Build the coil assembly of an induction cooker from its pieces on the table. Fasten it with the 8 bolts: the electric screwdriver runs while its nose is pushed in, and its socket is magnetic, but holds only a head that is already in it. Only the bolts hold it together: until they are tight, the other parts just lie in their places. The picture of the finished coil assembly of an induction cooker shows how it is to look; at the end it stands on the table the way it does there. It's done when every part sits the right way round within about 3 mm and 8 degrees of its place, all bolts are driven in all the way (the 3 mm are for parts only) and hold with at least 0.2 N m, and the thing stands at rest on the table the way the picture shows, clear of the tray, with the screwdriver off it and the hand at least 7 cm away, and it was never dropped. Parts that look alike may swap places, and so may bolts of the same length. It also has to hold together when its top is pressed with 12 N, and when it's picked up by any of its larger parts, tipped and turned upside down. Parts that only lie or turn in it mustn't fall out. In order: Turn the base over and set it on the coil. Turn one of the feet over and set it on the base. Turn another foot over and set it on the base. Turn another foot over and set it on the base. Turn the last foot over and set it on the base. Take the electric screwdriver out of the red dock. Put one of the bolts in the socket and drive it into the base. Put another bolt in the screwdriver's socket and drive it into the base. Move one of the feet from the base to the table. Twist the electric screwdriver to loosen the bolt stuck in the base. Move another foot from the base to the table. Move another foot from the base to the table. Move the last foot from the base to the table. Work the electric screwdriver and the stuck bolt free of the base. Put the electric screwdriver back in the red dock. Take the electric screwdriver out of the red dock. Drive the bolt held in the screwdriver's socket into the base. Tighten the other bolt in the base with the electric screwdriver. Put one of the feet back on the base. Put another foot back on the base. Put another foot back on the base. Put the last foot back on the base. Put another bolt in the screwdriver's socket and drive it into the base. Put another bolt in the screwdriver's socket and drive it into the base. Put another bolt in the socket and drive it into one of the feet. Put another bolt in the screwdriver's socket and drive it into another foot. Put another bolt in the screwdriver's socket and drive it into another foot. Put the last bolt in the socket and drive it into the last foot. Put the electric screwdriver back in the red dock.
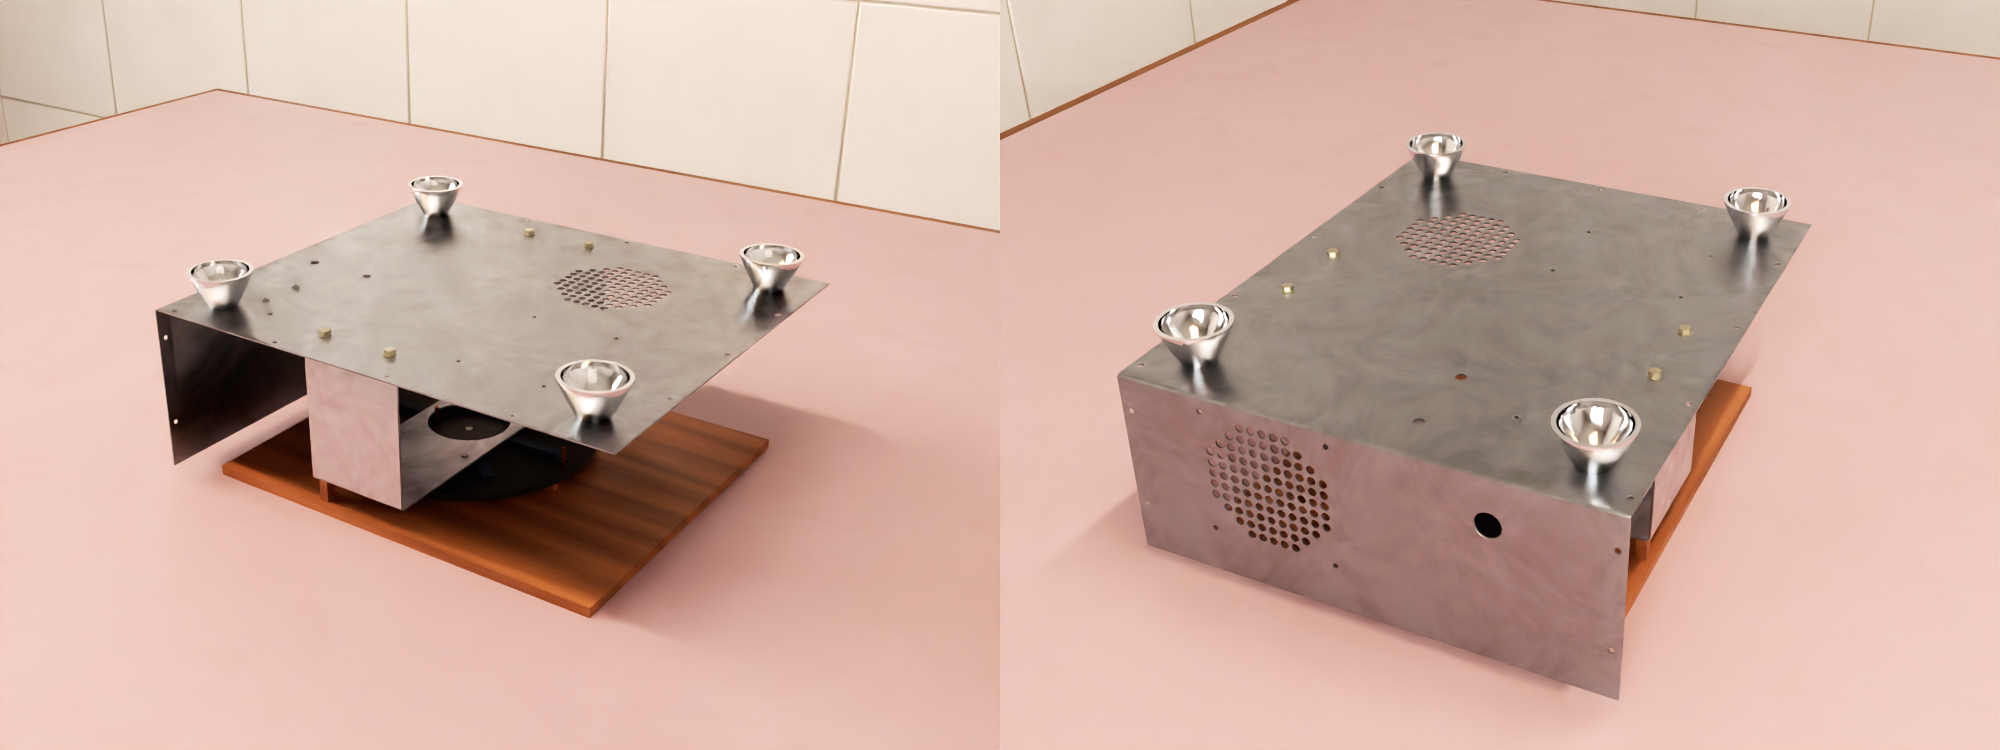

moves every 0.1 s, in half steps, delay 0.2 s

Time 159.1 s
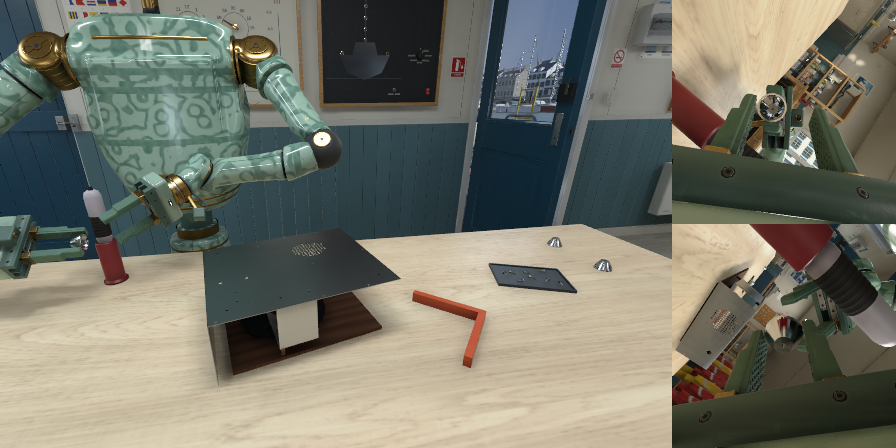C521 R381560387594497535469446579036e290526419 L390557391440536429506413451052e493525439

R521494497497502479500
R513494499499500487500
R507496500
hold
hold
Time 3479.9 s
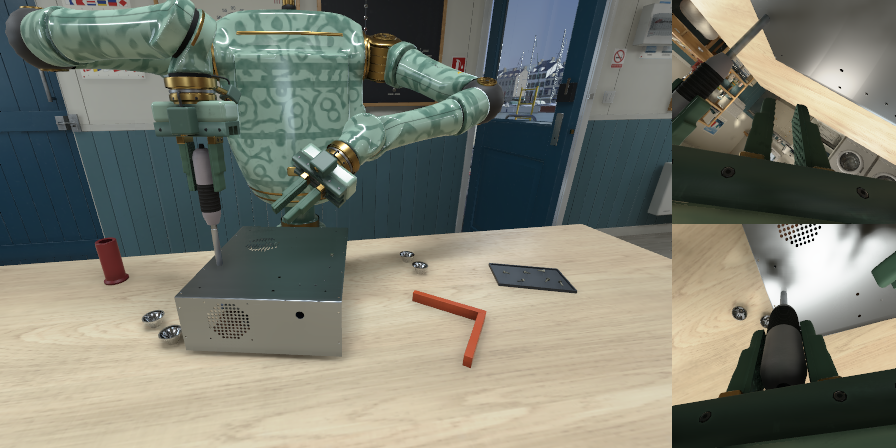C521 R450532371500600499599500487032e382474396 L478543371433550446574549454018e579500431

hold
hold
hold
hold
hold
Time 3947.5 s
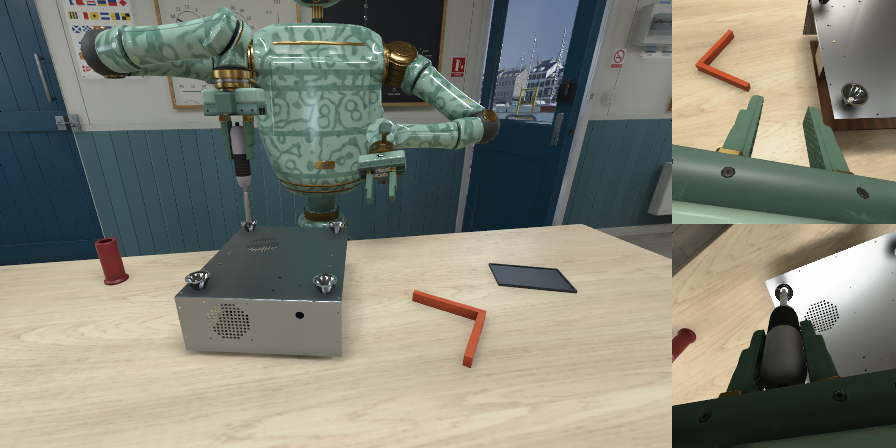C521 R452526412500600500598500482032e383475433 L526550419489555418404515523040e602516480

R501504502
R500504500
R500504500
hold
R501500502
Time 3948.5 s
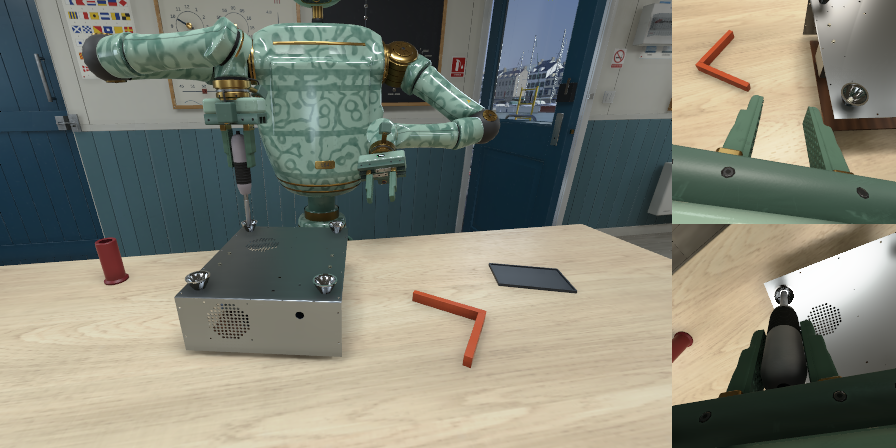C521 R452530412501600500598499482032e383476433 L526550419489555418404515523040e602516480

hold
Re501512502
hold
hold
hold
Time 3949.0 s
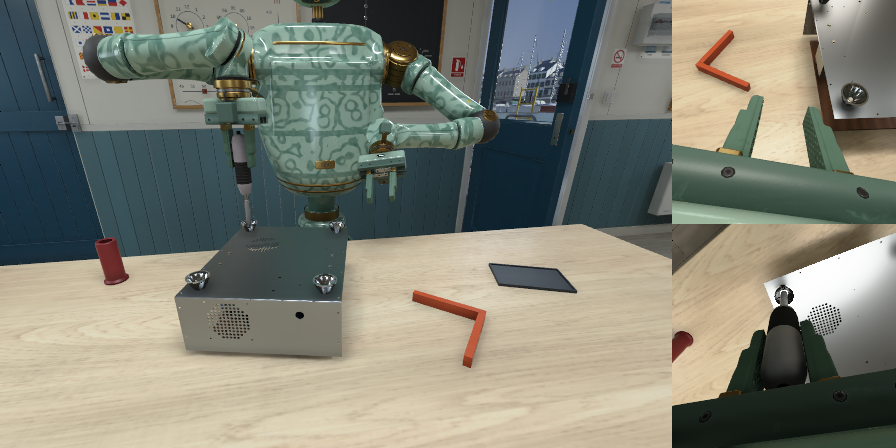C521 R452530412500600500598500482032e383477433 L526550418489555417404515523040e602515480

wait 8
R500502500
R500506500
hold
R500506500
hold
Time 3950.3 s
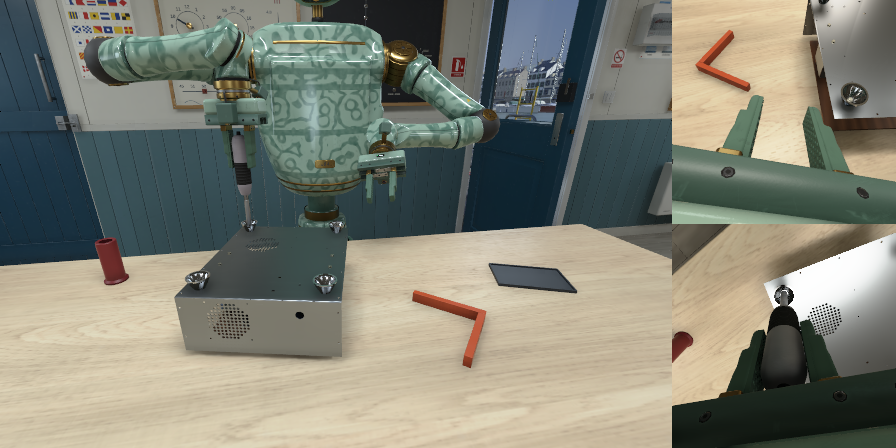C521 R452530412500600500598500482032e383478433 L526550419489555418404515523040e602515480

R498506501
R498508501
hold
R500506500
R500506500
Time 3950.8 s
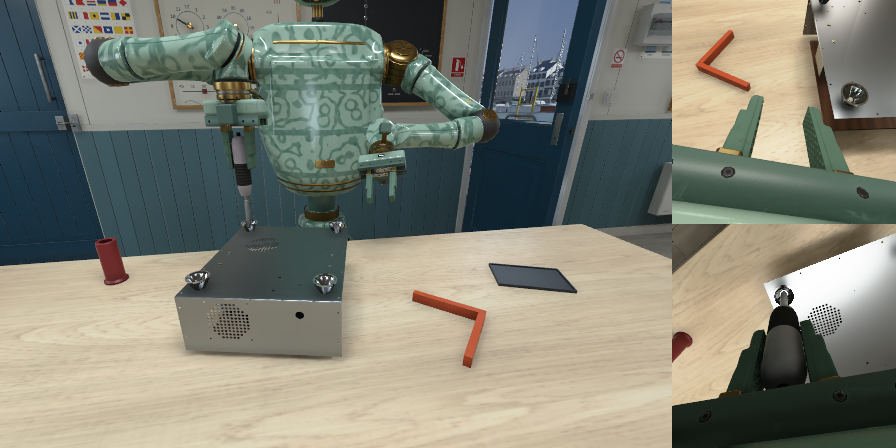C521 R452531412500600500598500482032e383478434 L526550419489555418404515523040e602515480

R500508500
hold
hold
hold
R500508500
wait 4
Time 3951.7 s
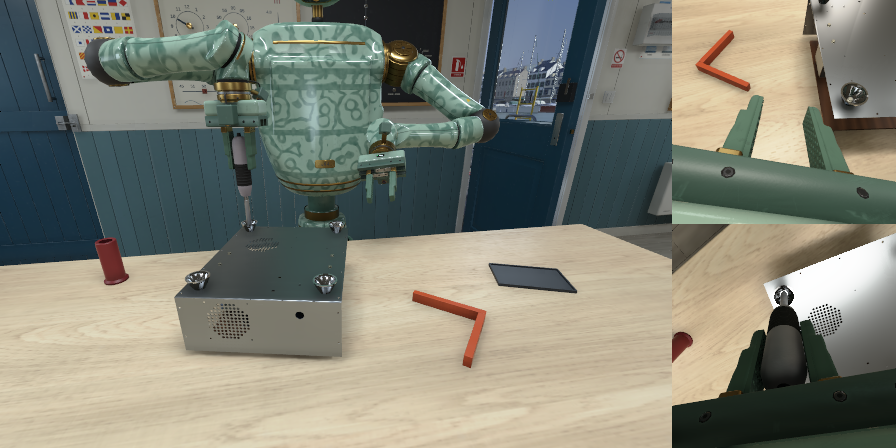C521 R452531412500600500598500482032e383478433 L526550419489555417404515523040e602515480

R498510501
hold
R500508500
hold
hold
hold
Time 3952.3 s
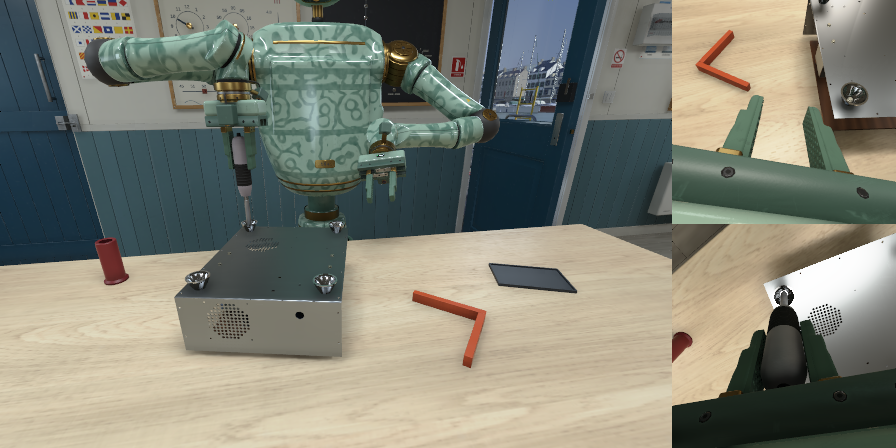C521 R452531412500600500598500482032e383478433 L526550419489555418404515523040e602515480

hold
hold
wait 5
R498504501
R498494501
R498480501
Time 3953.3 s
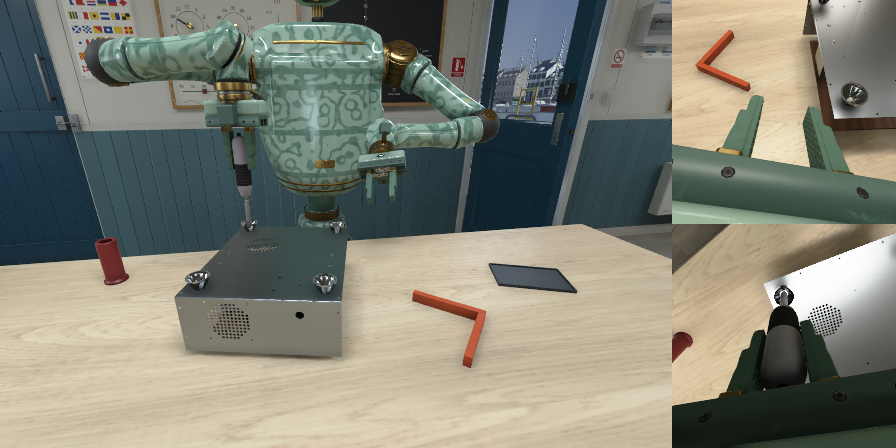C521 R452530412500600500598500482032e383478433 L526550419489555418404515523040e602515480

R500462500
R503450501
R503456501
R500470500
hold
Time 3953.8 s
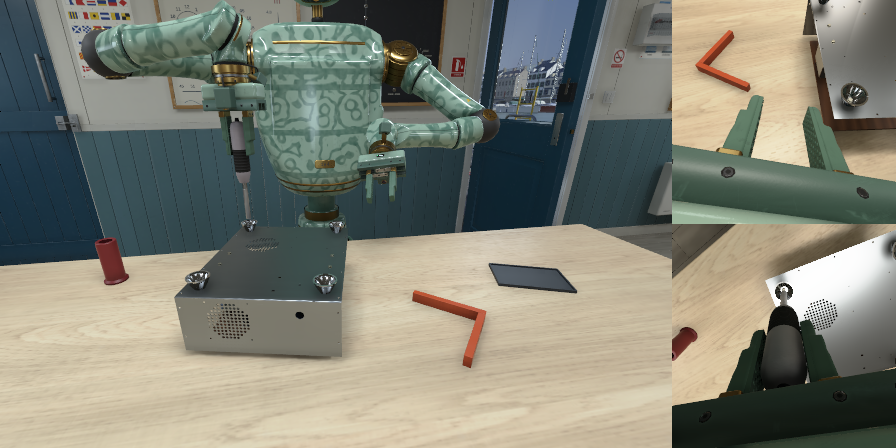C521 R452522412500600500598500482032e383473433 L526550419489555417404515523040e602515480

hold
R501498502
hold
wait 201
R498494501 L503498501
R498482501 L511496498
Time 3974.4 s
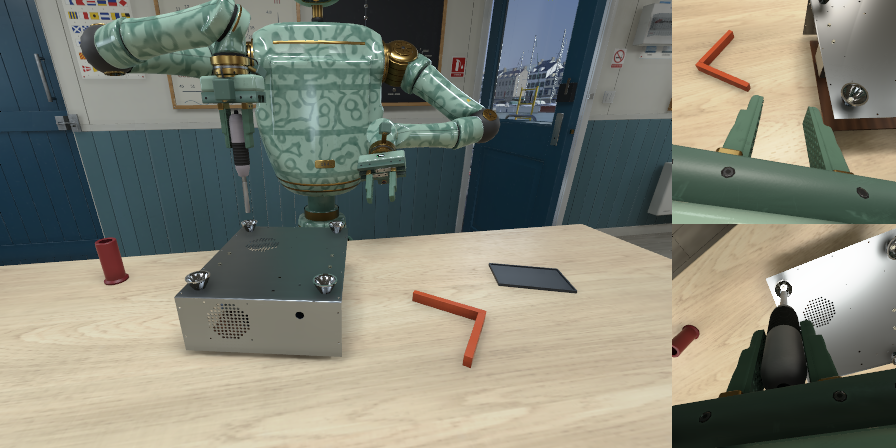C521 R452520412500600500598500482032e383472433 L526550419489555418404515523040e602515480

R494472501 L526494496
R478472499500504500500 L547492493
R459480497500508500500 L562492491
R431494494500512500500 L568492489
R409504492500514500500 L572492487
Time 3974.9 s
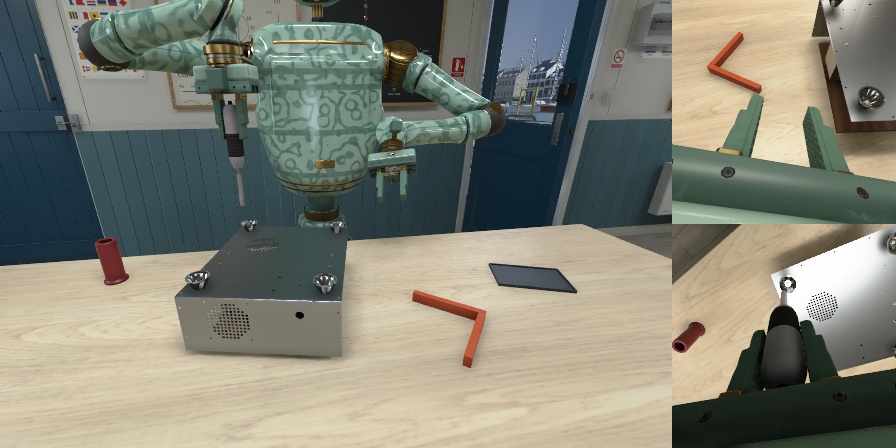C521 R447515411500600500598500479032e379470436 L535549417489555418404515523040e610508485

R398508493500514500500 L574492484
R397510496499516503500 L574492484
R398514493499516503500 L573492486
R401514490501516502500 L567492490
R400508488500516500500 L547494493
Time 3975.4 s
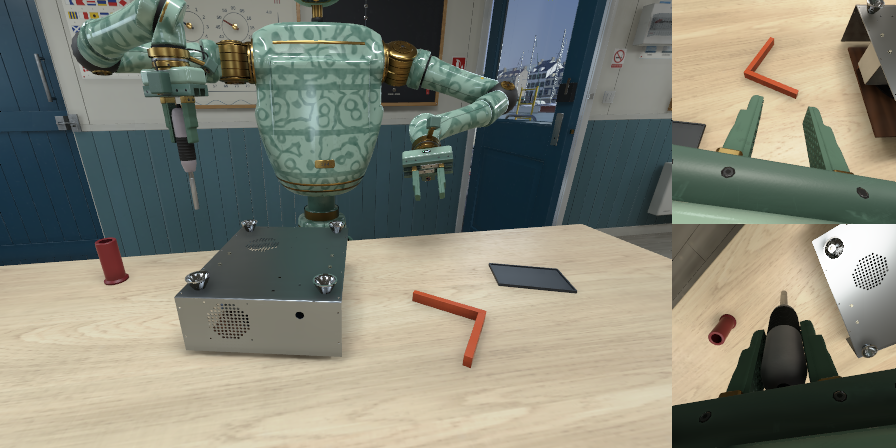C521 R418518408500600500593500464032e363471453 L557547413489556418404515523040e620495496

R401504490498516501500 L527496495
R399504491499516503500
R403508493501516502500
R406514491500516500500
R414520489498516501500
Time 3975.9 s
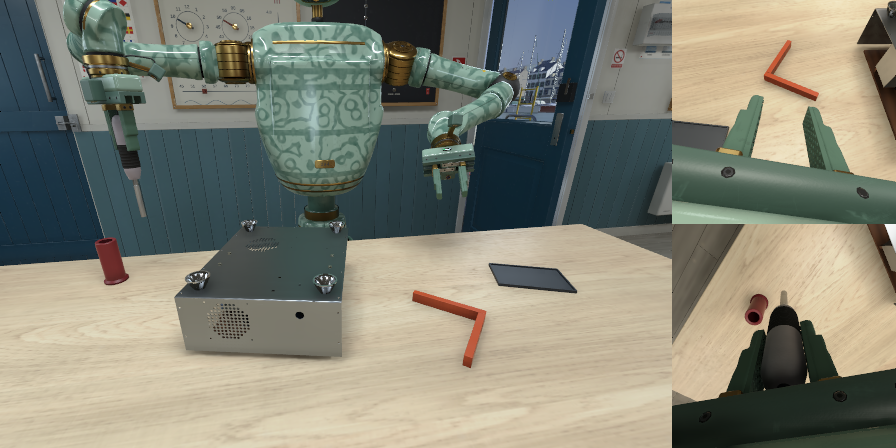C521 R390521405500600500587500450032e356471468 L563546412489555418404515523040e622491500

R426524493498514501500
R445526498501510502500
R472528500
R493524500
R501510502
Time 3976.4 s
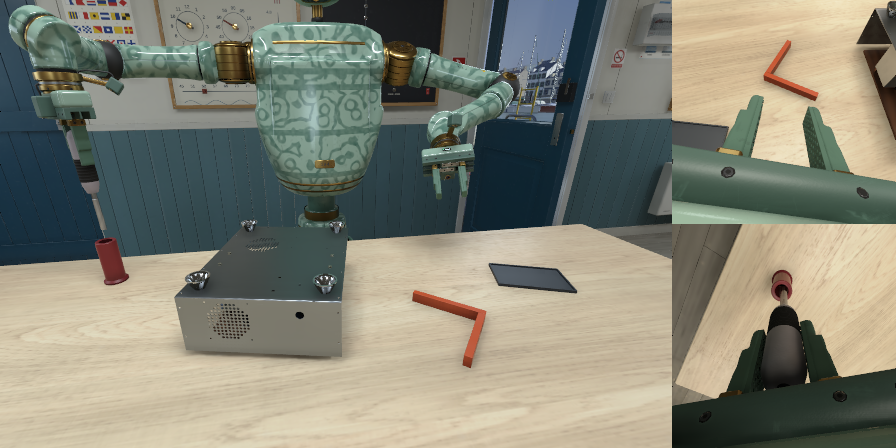C521 R375528404500600500582500442032e354472473 L562546412489556418404515523040e622491500

R501500502
hold
hold
hold
hold
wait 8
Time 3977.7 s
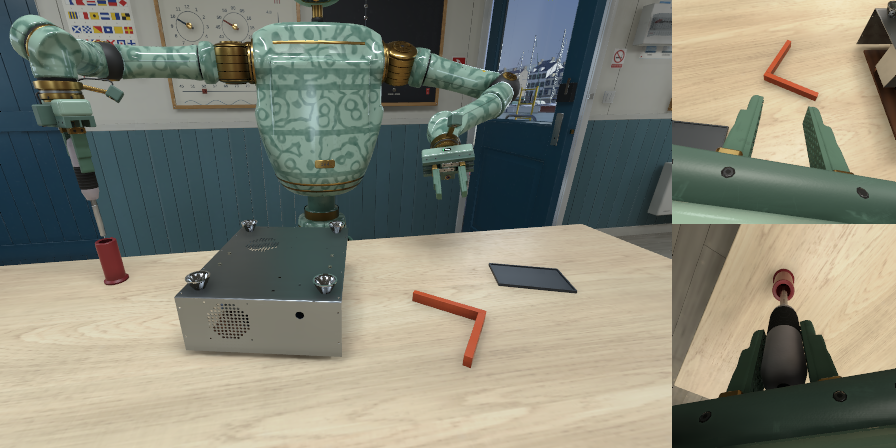C521 R375530404500600500582500442032e354472473 L562546412489556418404515523040e622491500

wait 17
R501504502
R500516504497500499500
R499530503
R499544503
R499556503
R500560500
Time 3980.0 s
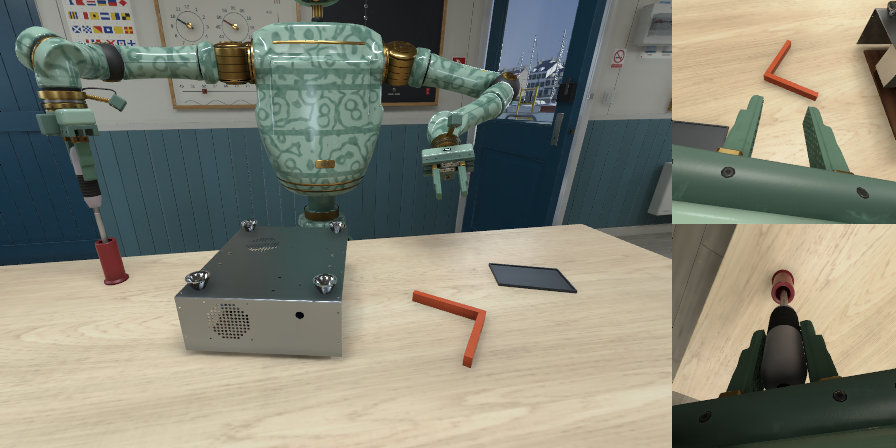C521 R375538404500600499582499442032e354473474 L562546412489556418404515523040e622491500

R501556502
R501550502
R501540502
R500526500
R500516500
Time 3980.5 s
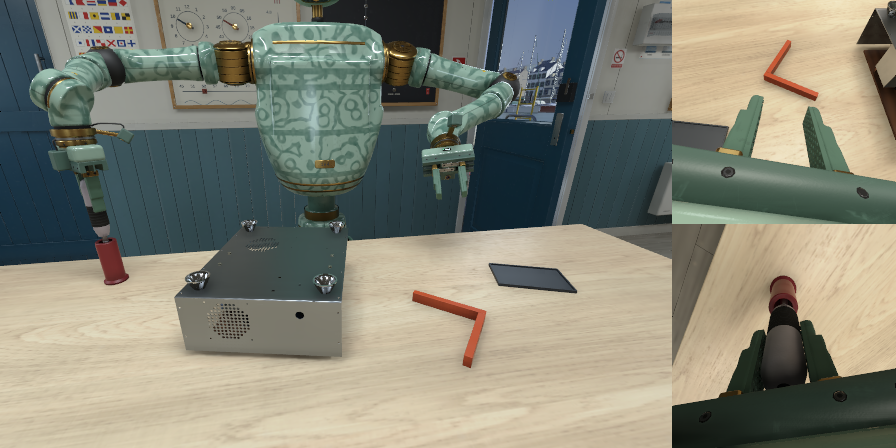C521 R376553404500600499582499442032e355476471 L562546412489556418404515523040e622491500

R499512503
R499508503
R500502500
hold
hold
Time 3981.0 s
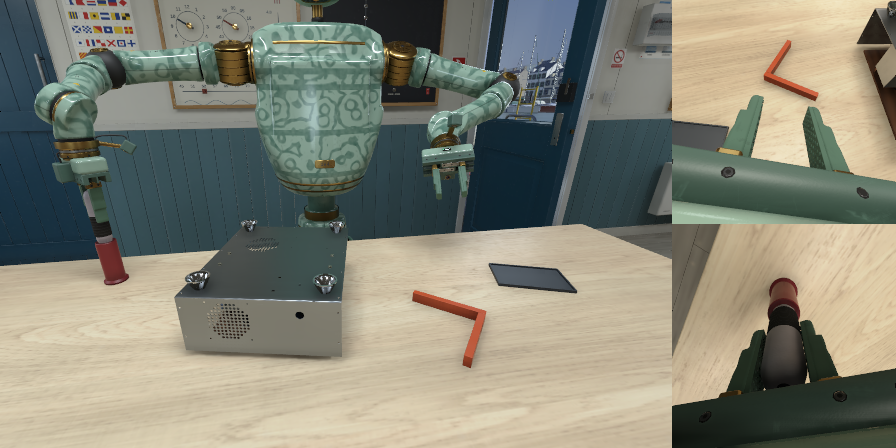C521 R375556404500600499582500442032e355477470 L562546412489555418404515523040e622491500

Re499510503
hold
hold
hold
hold
hold
